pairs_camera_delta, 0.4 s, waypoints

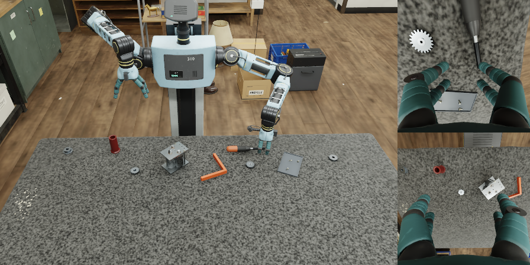R -292 -170 1416, 1 77 64, 100 -2 1, 112, tips 19 -66 131, 19 66 131, -19 66 131, -19 -66 131. L 322 72 1616, 2 70 71, 23 -70 68, 50, tips 18 33 130, 19 -33 130, -19 -34 131, -19 34 131. Base. Camera 1146, 0 -77 -63

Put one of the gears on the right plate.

R: position x=+1 y=+0 z=+0 | L: position x=+175 y=+20 z=-7 rotation rx=-3.8 ry=+8.8 rz=+12.5 grip=+1 thumb thumb_x=+0 thumb_y=+1 thumb_z=+1 index index_x=+0 index_y=-1 index_z=+1 middle middle_x=+0 middle_y=+0 middle_z=+0 ring ring_x=+0 ring_y=+0 ring_z=+0
